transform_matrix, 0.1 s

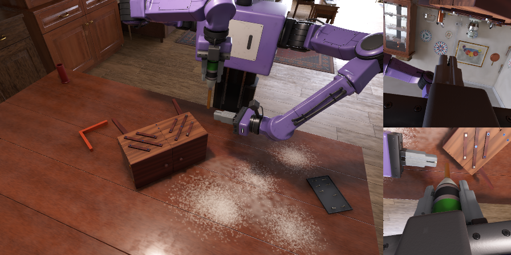R 424 2 381, 0 0 -100, 26 -97 0, 37. L 426 41 232, -11 -98 -16, 99 -11 -1, 2. Base. Camera 1066 182 785, -68 -25 -69, -38 93 3
right matrix: 0.965 0.262 0.001 0.424 0.262 -0.965 -0.003 0.002 0.000 0.003 -1.000 0.381; gripper: 0.037
left matrix: 0.007 0.994 -0.106 0.426 0.159 -0.106 -0.982 0.041 -0.987 -0.010 -0.159 0.232; gripper: 0.002
base: 0.000 0.000 0.000

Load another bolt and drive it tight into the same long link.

right matrix: 0.965 0.262 0.002 0.423 0.262 -0.965 -0.003 0.003 0.001 0.003 -1.000 0.383; gripper: 0.027
left matrix: 0.012 0.995 -0.103 0.425 0.137 -0.104 -0.985 0.026 -0.990 -0.002 -0.138 0.231; gripper: 0.000
